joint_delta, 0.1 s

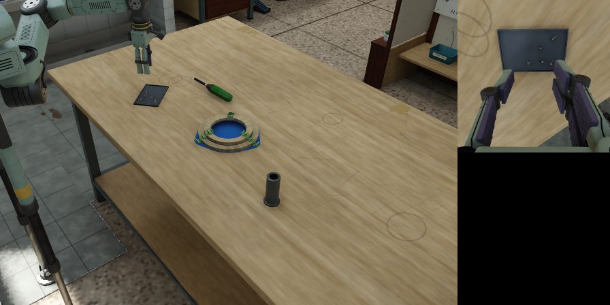R joints -65 104 77 109 73 97 3, 674 61 133, 0 0 -100, -77 -64 0, 53. Torso joints 571. Base. Camera -43 -1311 927, 49 61 -62, 78 -63 0

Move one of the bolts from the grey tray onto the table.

R489483518526520484502485
